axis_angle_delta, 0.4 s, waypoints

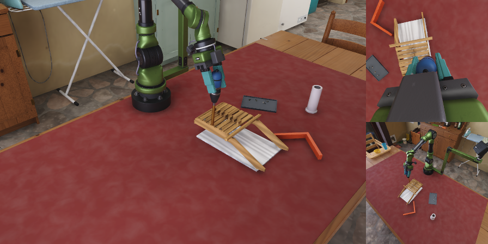R 376 -21 239, 42 0 -91, 4 -100 2, 41. Camera 985 -755 771, -59 56 -58, 69 73 1

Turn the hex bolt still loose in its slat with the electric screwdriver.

position: 0.0 0.0 0.0; rotation: 0.69 -0.72 -0.06 0.2; gripper: 0.1
